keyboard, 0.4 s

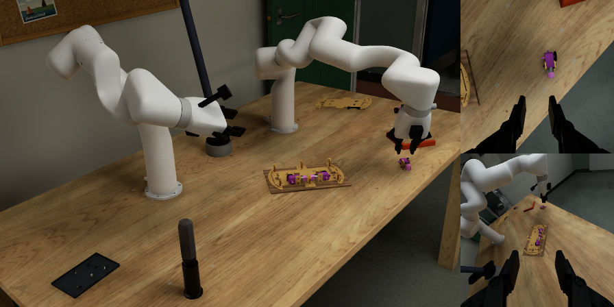R -22 485 1190, 78 39 49, 29 46 -84, 55. L 529 695 1424, -2 95 31, 100 4 -6, 36. Camera 815, -3 44 90, 100 6 0

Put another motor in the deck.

L> d31 f25 w8 i2 q6 l2
